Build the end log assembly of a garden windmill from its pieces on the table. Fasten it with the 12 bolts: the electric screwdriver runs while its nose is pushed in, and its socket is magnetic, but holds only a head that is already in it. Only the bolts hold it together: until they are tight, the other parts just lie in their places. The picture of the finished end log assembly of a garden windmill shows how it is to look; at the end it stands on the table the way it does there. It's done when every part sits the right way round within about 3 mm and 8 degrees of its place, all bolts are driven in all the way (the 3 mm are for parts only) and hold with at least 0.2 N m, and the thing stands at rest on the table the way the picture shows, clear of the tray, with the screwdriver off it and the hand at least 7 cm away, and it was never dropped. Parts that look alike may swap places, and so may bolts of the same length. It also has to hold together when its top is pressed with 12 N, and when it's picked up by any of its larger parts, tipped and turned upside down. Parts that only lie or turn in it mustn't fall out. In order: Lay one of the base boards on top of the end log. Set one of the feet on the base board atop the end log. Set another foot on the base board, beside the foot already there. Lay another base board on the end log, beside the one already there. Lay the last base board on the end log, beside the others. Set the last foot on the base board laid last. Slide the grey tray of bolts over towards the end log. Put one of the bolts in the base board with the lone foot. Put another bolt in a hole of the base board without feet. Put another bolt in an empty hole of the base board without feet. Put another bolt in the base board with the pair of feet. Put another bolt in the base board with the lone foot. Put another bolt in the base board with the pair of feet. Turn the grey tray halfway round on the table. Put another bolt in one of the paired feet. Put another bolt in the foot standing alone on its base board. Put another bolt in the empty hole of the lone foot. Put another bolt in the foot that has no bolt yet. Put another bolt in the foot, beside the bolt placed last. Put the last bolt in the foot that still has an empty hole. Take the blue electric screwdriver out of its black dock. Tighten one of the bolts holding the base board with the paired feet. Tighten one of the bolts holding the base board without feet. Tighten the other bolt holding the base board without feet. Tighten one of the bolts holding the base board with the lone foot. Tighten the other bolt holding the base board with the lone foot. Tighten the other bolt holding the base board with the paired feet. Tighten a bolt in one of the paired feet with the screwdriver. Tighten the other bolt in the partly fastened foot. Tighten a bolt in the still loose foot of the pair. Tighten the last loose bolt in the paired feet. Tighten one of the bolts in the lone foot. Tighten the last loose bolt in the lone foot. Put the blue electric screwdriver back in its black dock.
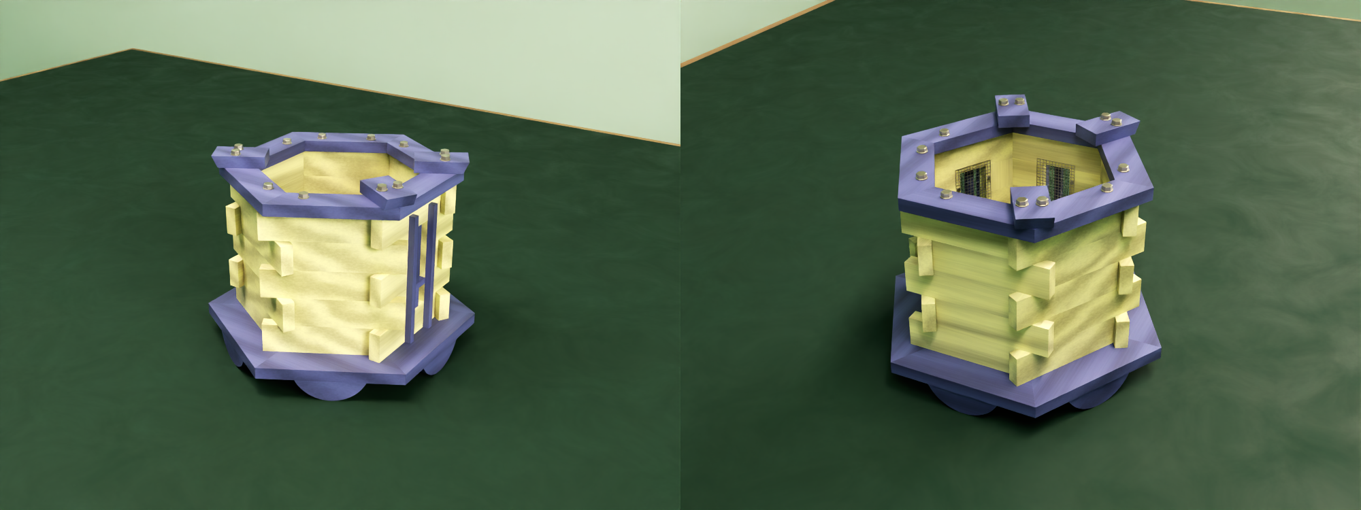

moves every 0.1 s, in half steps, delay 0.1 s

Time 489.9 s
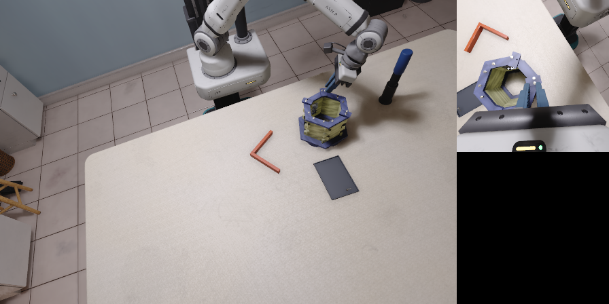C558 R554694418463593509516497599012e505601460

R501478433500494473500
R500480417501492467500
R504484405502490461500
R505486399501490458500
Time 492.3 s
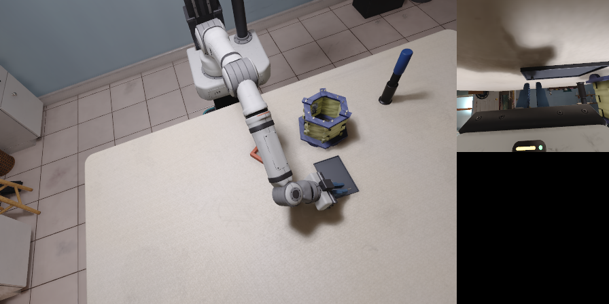C558 R558729339580554524472499596012e484652403

hold
hold
hold
R500500500
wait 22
R502500501
R505500503496498498500
R512502504495498497500
R519506507490498497500
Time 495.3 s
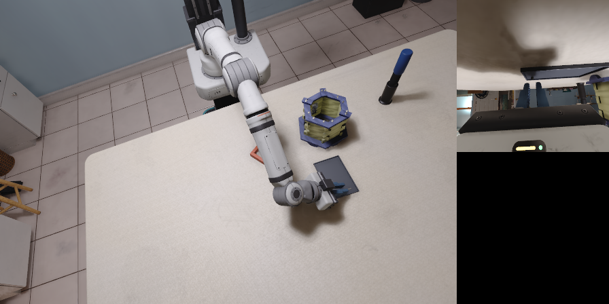C558 R559730339581554524471502596012e485652404

R522510509488498496500
R519510507490498497500
R512510504496498498497
R506508501498500499500
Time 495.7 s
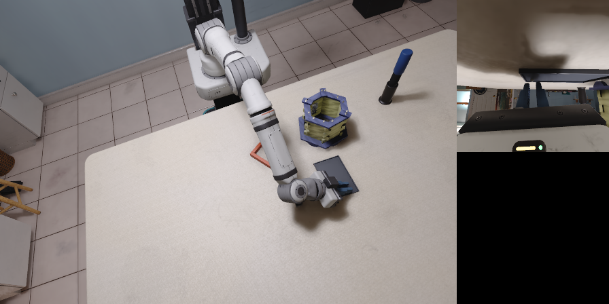C558 R563732341581554522469508595012e487652404

R502506501
R501502503
R499500502502500501500
R499500502504500502500
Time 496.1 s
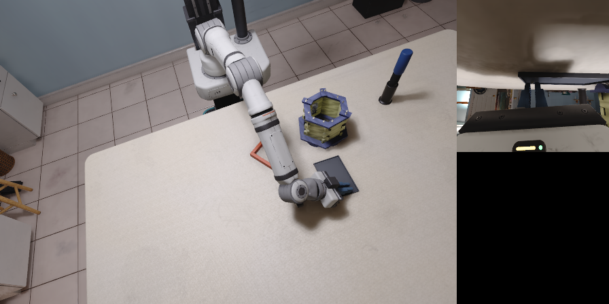C558 R563733341581554522469508595008e487652404

R499502502506500501500
R500504500510500503500
R500502500510500503500
R500500500507500504500
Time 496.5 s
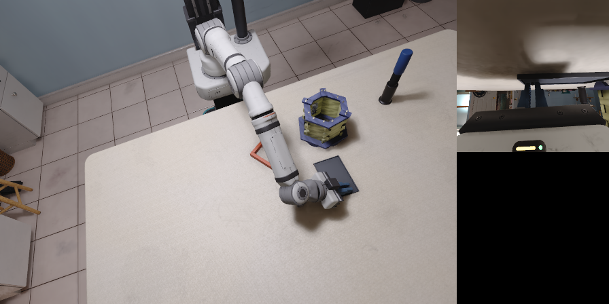C558 R563733341580554525469502595008e487655404

hold
R500500500502500501500
hold
hold
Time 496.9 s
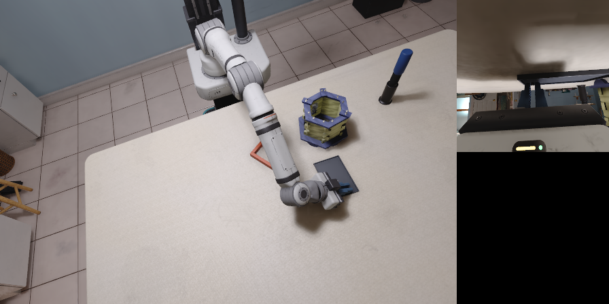C558 R563733341580554526469499595008e487655403

hold
R500500500500500500492
hold
hold
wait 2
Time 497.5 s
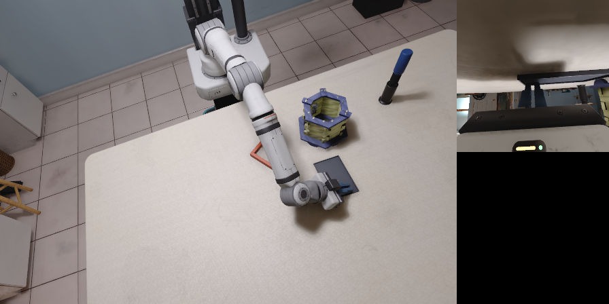C558 R563733341580554526469499595006e487656403

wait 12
R499498502
R499494502
R499484506499500502500
R496472516495498509500
R491456527492496516500
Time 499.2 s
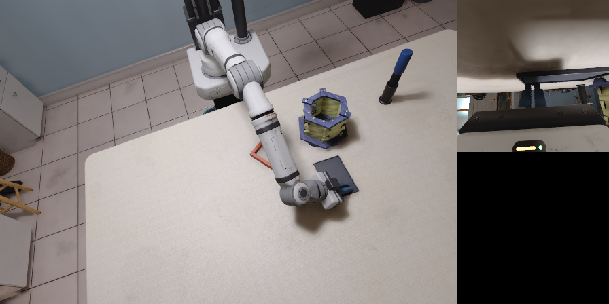C558 R563732342579556526469499595006e487651405

R486442540490496524500
R482432552486496531500
R480426561483494538500
R478424565481492542500
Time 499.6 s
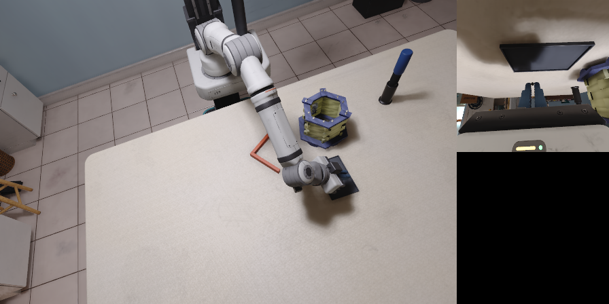C558 R560719351566572522467502594006e488627416

R477422567481492542500
R477420567481492542500
R476420569481492542500
R476426569480492544500
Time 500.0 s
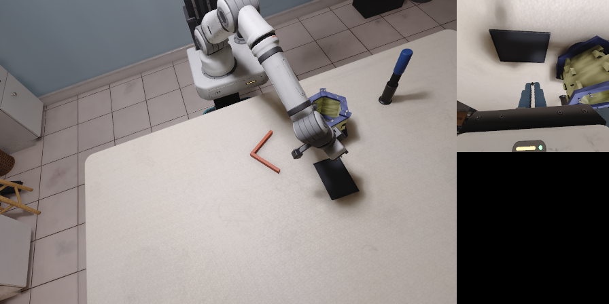C558 R555702366541590513461505592006e488606435

R474438572480494544500
R471452577480494544500
R469470585481492542500
R470488593482492543500
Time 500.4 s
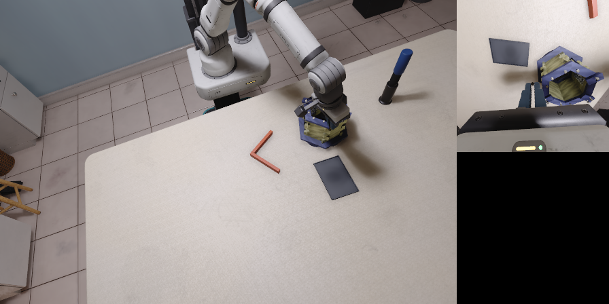C558 R549689382511599499455506589006e488595452

R467502598482494544500
R467512598481494542500
R470516593483494538500
R474518581485496533500
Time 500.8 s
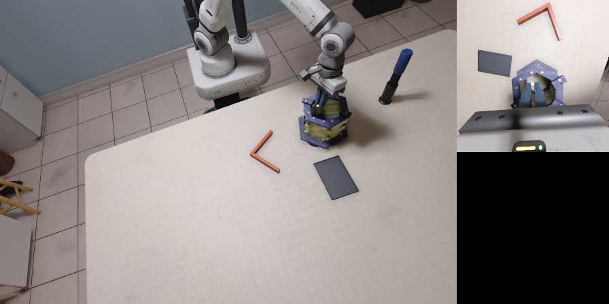C558 R543690403481597485449503586006e489590466

R480520561489496526500
R485520542491498518500
R493516523
R498510508500500504500
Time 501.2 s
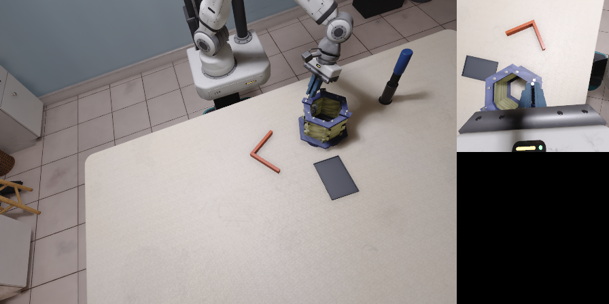C558 R539694414466591477447502585006e492590470

R499504502
hold
hold
R500500500
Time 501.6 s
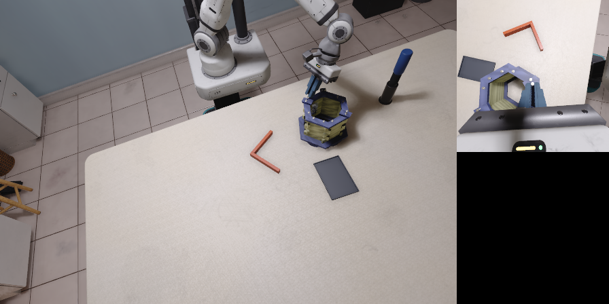C558 R539695415465591477446501584006e493590470

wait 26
R500502500
R498506499
R498510499502500501500
R498510499
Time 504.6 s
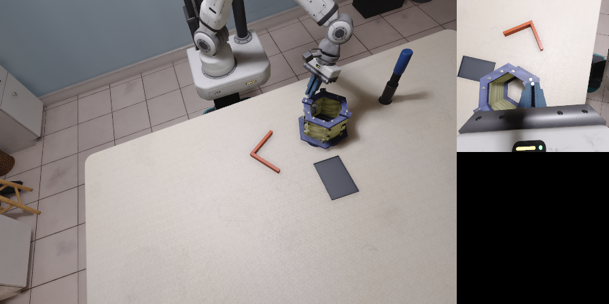C558 R539696415465591477446501584006e493590469

R500508500
hold
R499502502
R501502503
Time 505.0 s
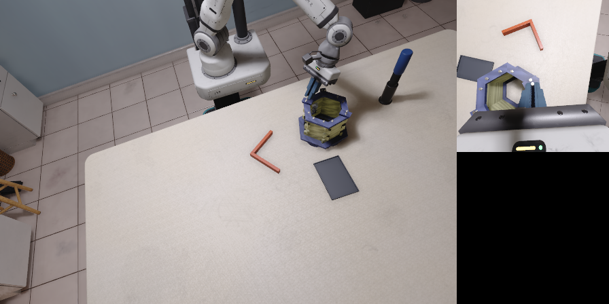C558 R539697415465591478447500584006e494591469

hold
R502502501
hold
R500504500
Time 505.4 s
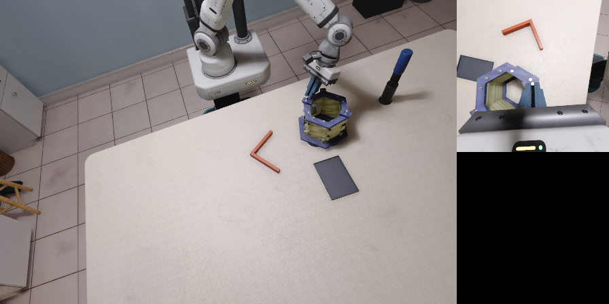C558 R539697415464591477447500585006e494591469

hold
R500506500
hold
hold
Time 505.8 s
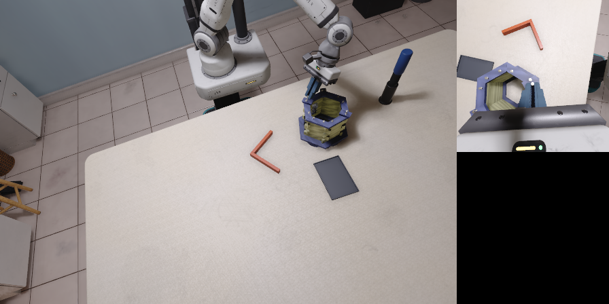C558 R539697415464591477447500585006e494591469

hold
hold
hold
hold
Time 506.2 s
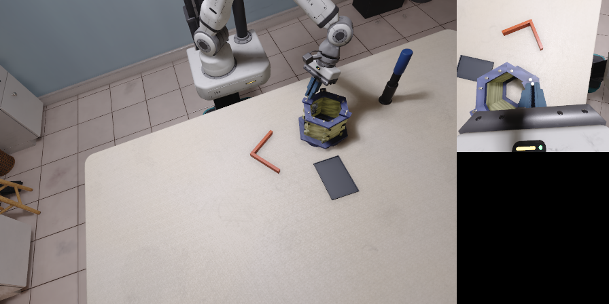C558 R539697415464591477447500585006e494591469

hold
R500502500
R499498497
hold
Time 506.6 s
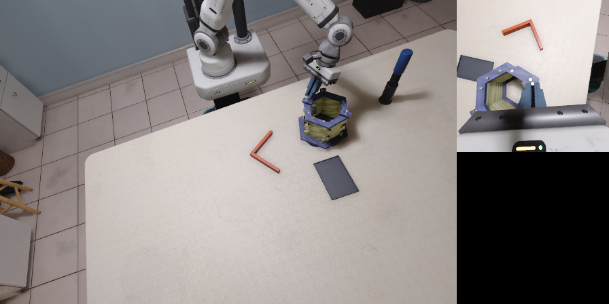C558 R539697415464591477446500584006e494591469

hold
hold
R500502500
hold
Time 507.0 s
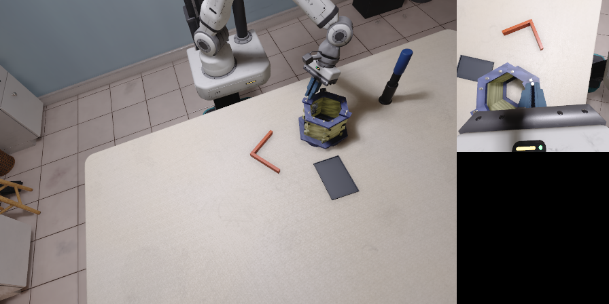C558 R539697415465591478447500584006e494591469

hold
R501502503
R503502504
hold
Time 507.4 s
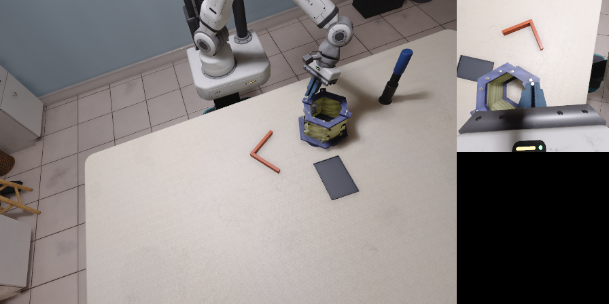C558 R539697415465591477447500584006e494591469

R500504500
hold
hold
hold
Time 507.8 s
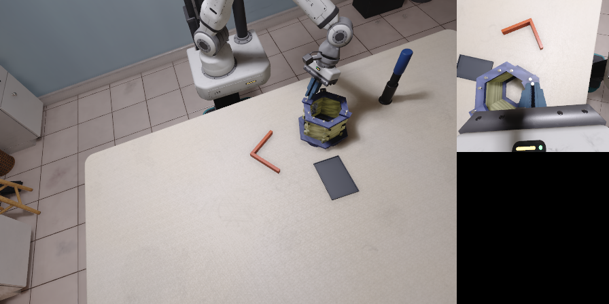C558 R539698415465591478447500584006e494591469

hold
hold
hold
hold
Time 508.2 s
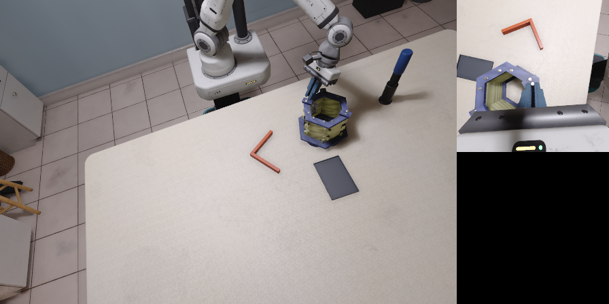C558 R539698415465591478447500584006e494591469

hold
R500502500
R500504500
hold
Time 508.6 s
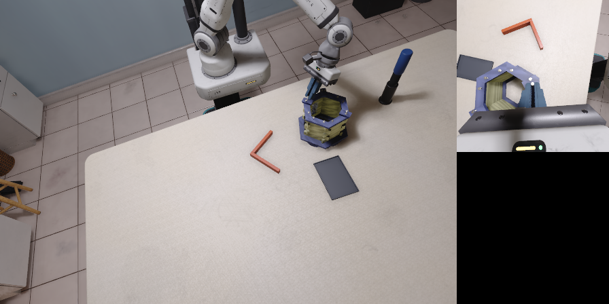C558 R539698415465591478447500584006e494591469

R500502500500500500514
R500500500500500500506
hold
hold
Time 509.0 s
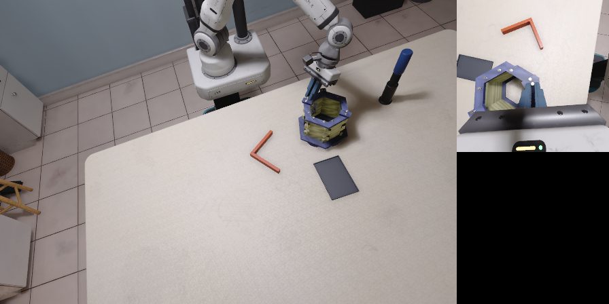C558 R539698415465591478447500585012e495591469

hold
hold
hold
hold
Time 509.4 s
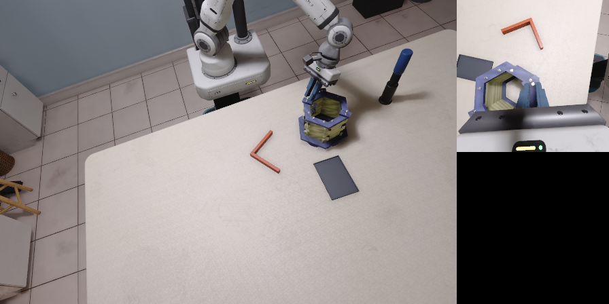C558 R539698415465591478447500585012e495591469

hold
hold
hold
hold
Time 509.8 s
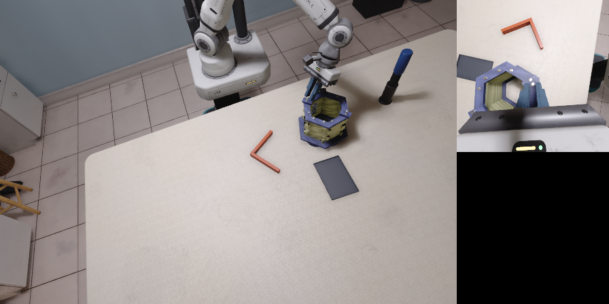C558 R539698415465591478447500585012e495591469

hold
hold
hold
hold
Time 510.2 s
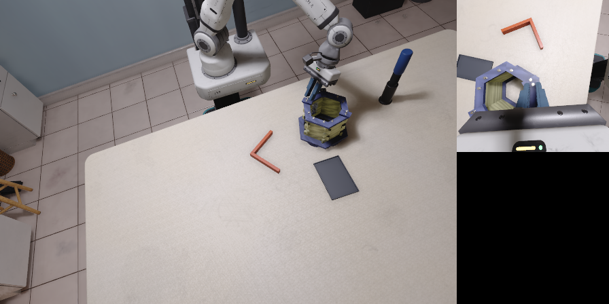C558 R539698415465591478447500585012e495591469

hold
hold
hold
hold
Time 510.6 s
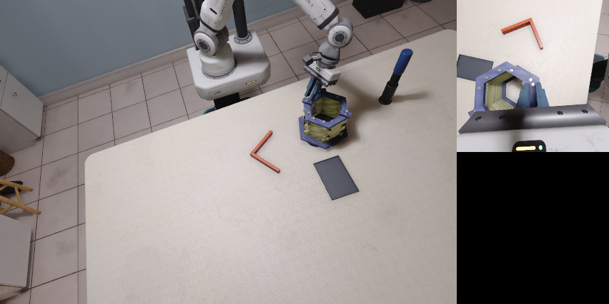C558 R539698415465591478447500585012e495591469

hold
hold
hold
hold
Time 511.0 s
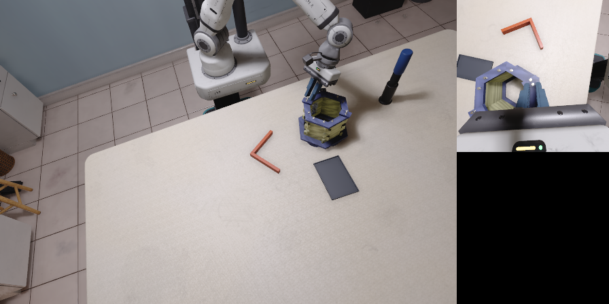C558 R539698415465591478447500585012e495591469

hold
hold
hold
hold
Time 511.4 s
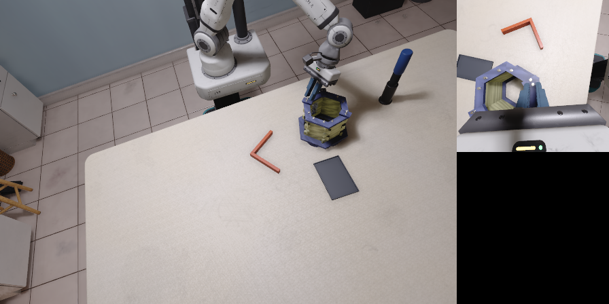C558 R539698415465591478447500585012e495591469

hold
hold
hold
R498496499
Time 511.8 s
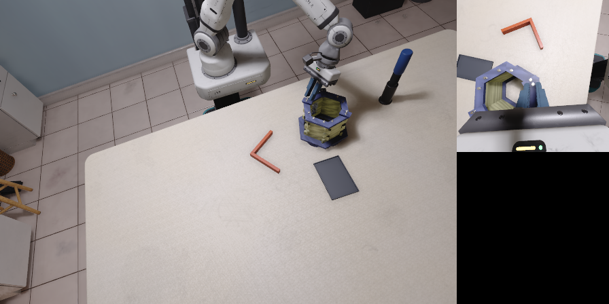C558 R539698415465591478447500585012e495591469

R498486499e500484500
R500470500e500468500
R500456500e503454499
R500446500e500444500
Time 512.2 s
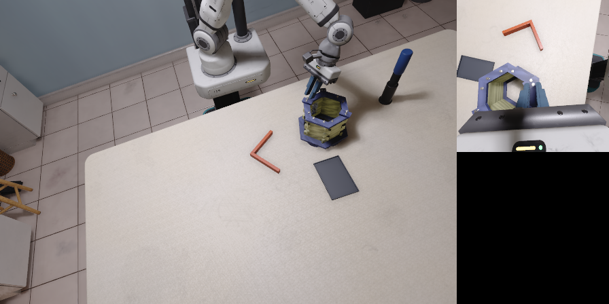C558 R539694415465591478447500585012e494585469

R500438500e501436498
R500438500e504432497
R500442500e506430496
R500448500e509432496
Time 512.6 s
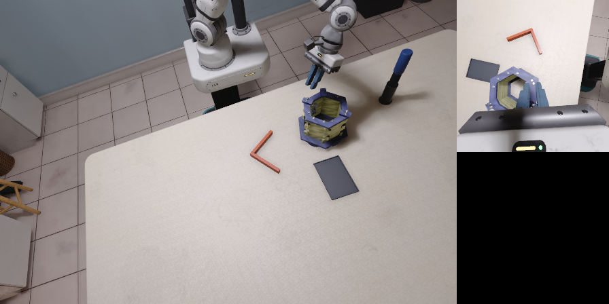C558 R539681415465591478446500584012e493575470

R500460500e510440494
R500476500e513454493
hold
R500498500
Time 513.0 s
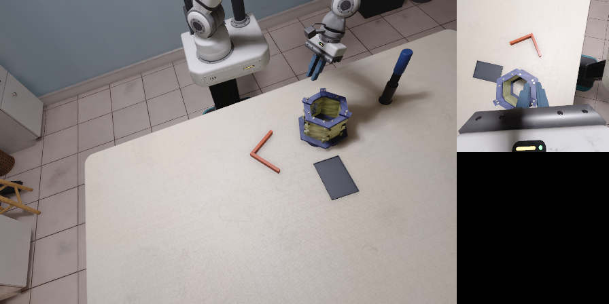C558 R539673415465591478447500585012e494567469

hold
hold
hold
hold
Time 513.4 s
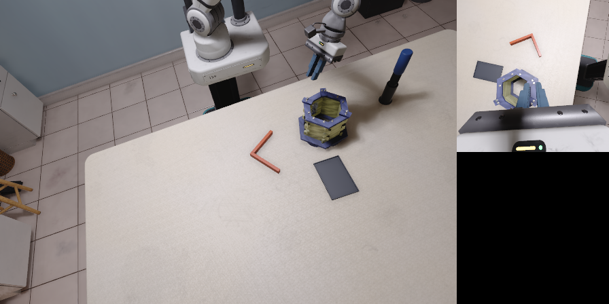C558 R539673415465591478447500585012e494567469

hold
hold
hold
hold
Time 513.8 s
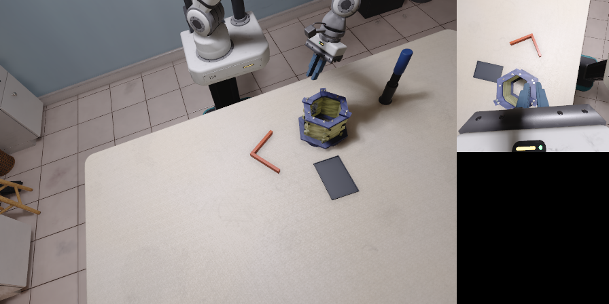C558 R539673415465591478447500585012e494567469

hold
hold
hold
hold
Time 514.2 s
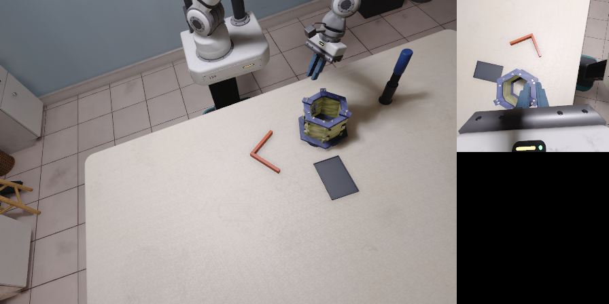C558 R539673415465591478447500585012e494567469

hold
hold
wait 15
R499498502
R500494500
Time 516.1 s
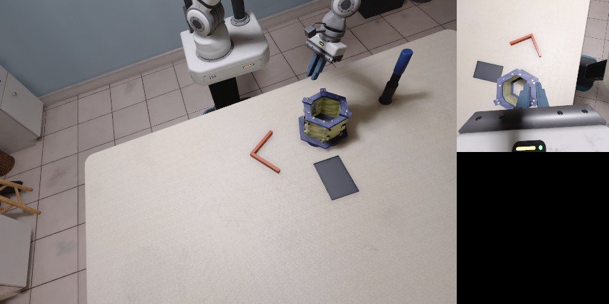C558 R539673415465591478447500585012e494567469

R506488501501496498500
R519484503503492499500
R534482508505486498540
R556484513508476497540
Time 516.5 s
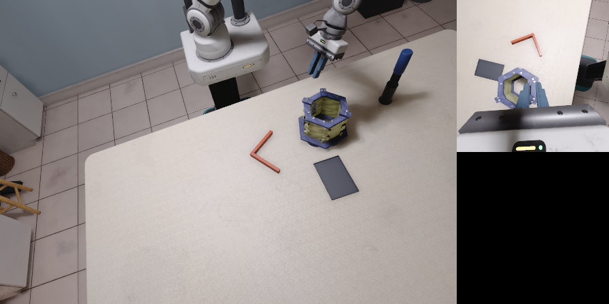C558 R542671415466591477443499582012e494567470

R577488517512466495540
R595494520514458494540
R605498523515454492533
R611502526515452492500
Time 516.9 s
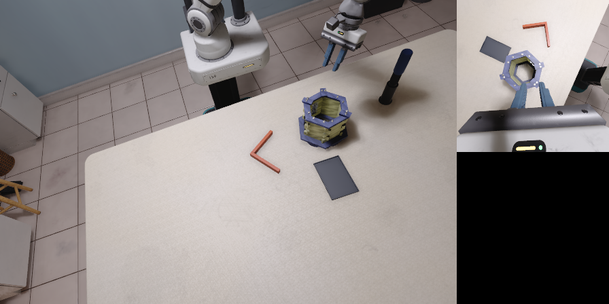C558 R560669419475594478423495564034e501570470

R613502525517452493500
R615504526517452493500
R615504526518452491500
R612500526516450490500
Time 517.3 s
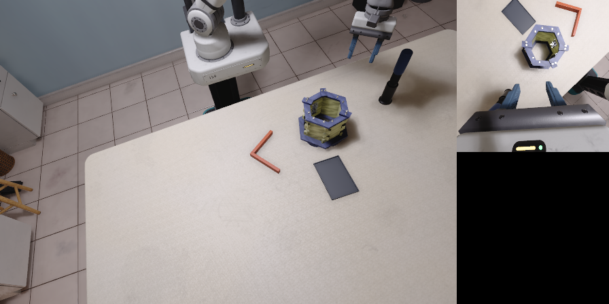C558 R585669425487598483406493532054e513579469

R611500526515450492500
R608500526515452492500
R600502524515456492500
R586500522514464494500
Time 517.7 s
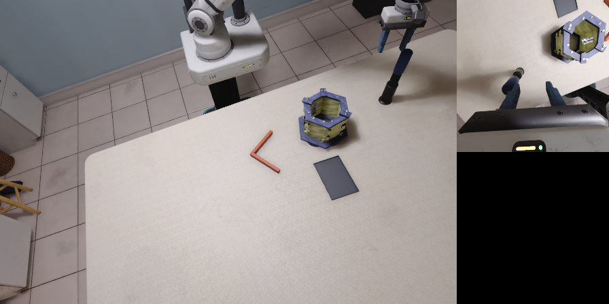C558 R609669432497600492400496496054e526592468

R566500516510472494500
R542500510506480496500
R521498507504490497500
hold
